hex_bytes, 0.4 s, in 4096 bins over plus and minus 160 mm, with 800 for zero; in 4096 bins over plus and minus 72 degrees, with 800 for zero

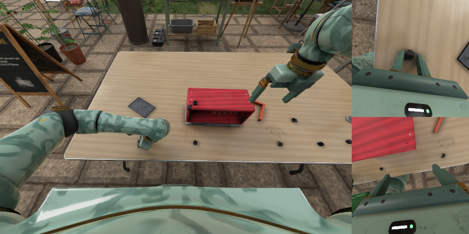R 331 313 278, 0 100 0, 100 0 0, 110. L -177 567 222, -54 84 10, 14 -2 99, 32. Base. Head 0 57. Camera 585, 0 84 54, 100 0 0

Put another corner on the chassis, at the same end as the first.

8008008008008008000007FA7F582E8017F9800B59800800800800800
